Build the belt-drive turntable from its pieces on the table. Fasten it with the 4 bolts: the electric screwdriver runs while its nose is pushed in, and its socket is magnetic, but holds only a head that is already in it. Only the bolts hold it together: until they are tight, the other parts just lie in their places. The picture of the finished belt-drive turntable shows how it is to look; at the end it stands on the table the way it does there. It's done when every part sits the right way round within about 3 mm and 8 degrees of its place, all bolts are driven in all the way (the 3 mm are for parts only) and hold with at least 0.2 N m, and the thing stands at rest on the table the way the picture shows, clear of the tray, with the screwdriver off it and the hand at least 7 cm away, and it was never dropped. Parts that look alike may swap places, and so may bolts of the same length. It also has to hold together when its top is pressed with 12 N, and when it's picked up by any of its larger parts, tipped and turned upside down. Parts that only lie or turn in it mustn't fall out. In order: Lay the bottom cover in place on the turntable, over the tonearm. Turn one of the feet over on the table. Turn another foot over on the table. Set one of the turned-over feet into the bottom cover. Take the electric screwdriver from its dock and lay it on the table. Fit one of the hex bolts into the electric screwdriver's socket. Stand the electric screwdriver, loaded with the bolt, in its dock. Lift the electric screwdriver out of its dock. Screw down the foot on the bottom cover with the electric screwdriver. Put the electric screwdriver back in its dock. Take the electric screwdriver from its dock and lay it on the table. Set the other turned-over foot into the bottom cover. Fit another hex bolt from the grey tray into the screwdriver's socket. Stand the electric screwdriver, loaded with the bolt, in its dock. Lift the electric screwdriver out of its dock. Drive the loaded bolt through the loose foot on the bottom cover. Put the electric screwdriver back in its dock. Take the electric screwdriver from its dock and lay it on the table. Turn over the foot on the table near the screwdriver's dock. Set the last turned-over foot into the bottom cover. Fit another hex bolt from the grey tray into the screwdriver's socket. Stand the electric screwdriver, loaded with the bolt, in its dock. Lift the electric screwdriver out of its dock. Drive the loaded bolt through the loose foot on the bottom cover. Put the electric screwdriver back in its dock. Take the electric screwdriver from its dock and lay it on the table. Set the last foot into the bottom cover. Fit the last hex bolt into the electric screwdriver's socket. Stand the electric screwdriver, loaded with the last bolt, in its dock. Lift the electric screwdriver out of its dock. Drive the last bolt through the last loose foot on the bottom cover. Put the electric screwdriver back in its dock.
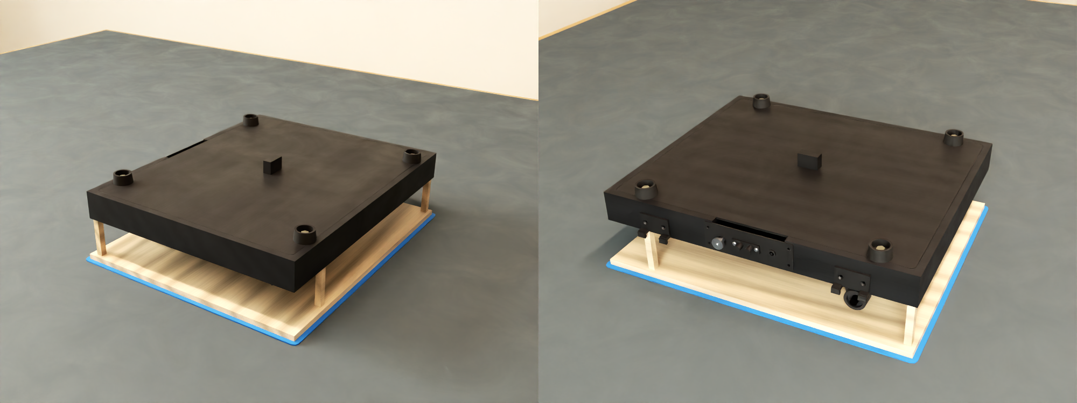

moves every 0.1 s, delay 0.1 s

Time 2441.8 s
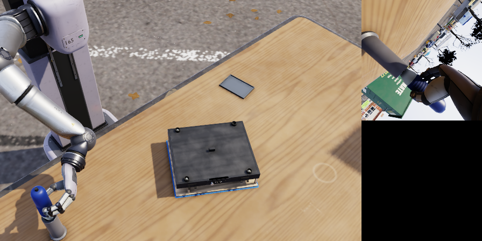C550 R418716361422514439561500421030t513520604i518563606m503563605r490562603e386658429

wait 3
Rm500496500
Rr501497499
hold
Rm500496499
Rr500498500
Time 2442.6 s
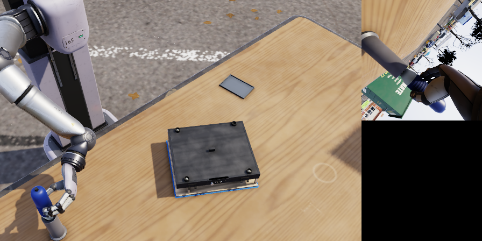C550 R418716361422514439561500421030t513520604i518563606m503563605r490562602e386658429

hold
hold
hold
Rr500497499
hold
hold
Rr500498500
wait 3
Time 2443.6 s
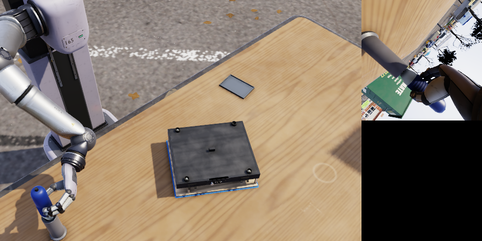C550 R418716361422514439561500421030t513520604i518563606m503563605r490563603e386658429

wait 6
Ri499490498
hold
hold
Rt500510498i500494499m500497499r500498500
Rt500502500i500499500m500499500r500499500
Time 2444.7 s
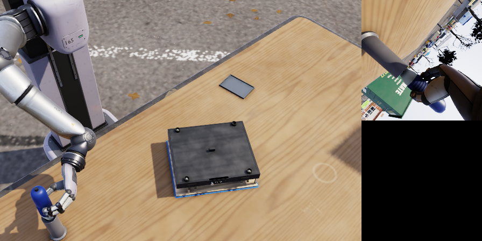C550 R418716361422514439561500421030t513520604i517563606m503563605r490563603e386658429

Rt500499500i500501500m500501500r500501500
Rt500498500i500503500m500503500r500503500
Rt500497500i500504500m500504500r500505500
Rt500493500i500506500m500506500r500506500
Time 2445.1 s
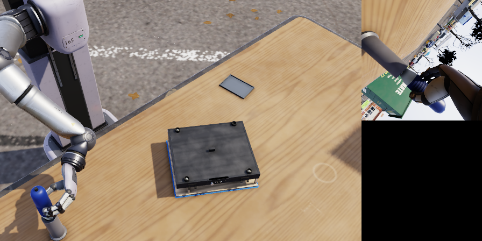C550 R418716361422514439561500421035t513517604i518565606m503565605r490564603e386658429

Rt500485500i500512500m500513500r500513499
Rt500479500i500518499m500520500r500517499
Rt500479499i500518499m500519500r500517499
hold
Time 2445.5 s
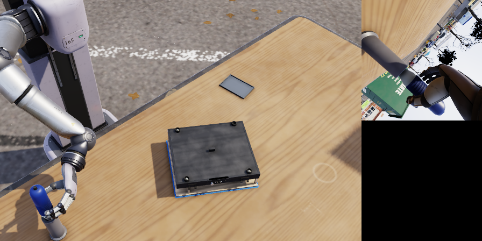C550 R418716361422514439561500421070t513499605i518581606m503582606r490580602e386658429

Rr500506500
Rr500504500
Rr500502500
hold
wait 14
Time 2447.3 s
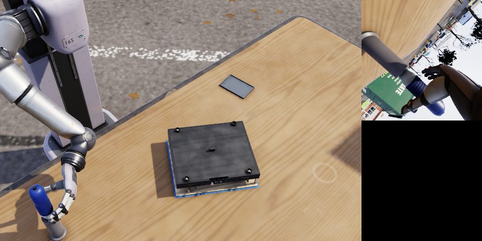C550 R418716361422514439561500421080t513489603i518589604m503590606r490590602e386658429

hold
hold
hold
hold
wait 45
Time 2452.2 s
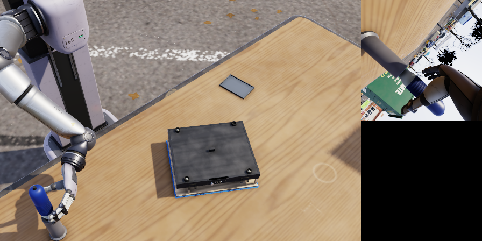C550 R418716361422514439561500421080t513489603i518589604m503590606r490590602e386658429

hold
hold
hold
hold
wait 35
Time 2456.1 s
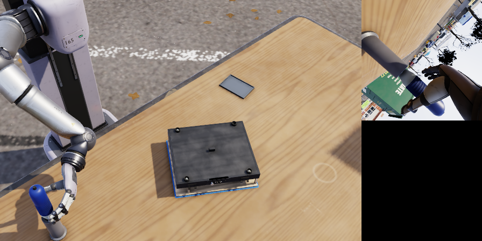C550 R418716361422514439561500421080t513489603i518589604m503590606r490590602e386658429

hold
hold
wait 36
R499500500501499500500
R498501499504499501500
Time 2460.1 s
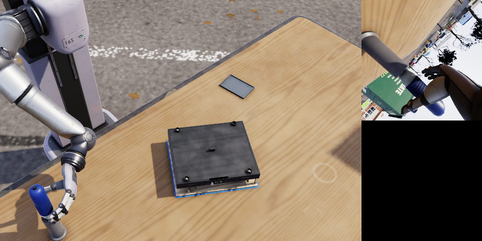C550 R418716361422514439561500421080t513489603i518589604m503590606r490590602e386658429

R495503496507498503500
R492505495511497504500
R489508492514496506500
R487509491517496506500
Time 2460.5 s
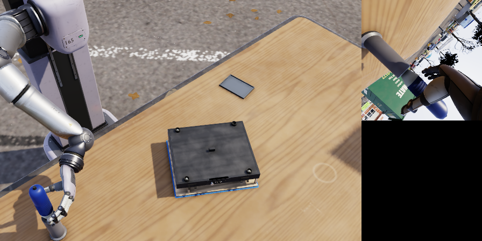C550 R416718360423516439563507423080t513489603i518589604m503590606r490590602e383657429

R487509490518495507500
R487509491517496506500
R488508492515496506500
R490507493513496505500
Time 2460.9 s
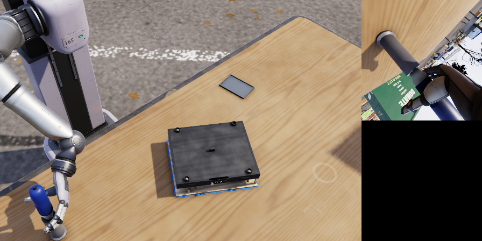C550 R413721357424522439565526428080t513489603i518589604m503590606r490590602e379656429

R492505494511497504500
R494504495509498503500
R495503496507498502500
R496502497506499502500
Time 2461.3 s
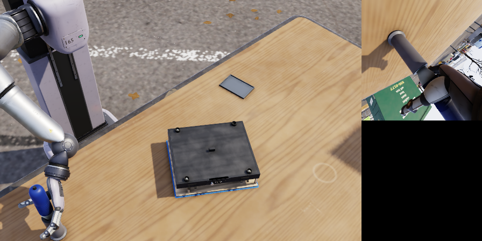C550 R410723355425526439566537434080t513489603i518589604m503590606r490590602e377656429

R497501498
hold
hold
hold
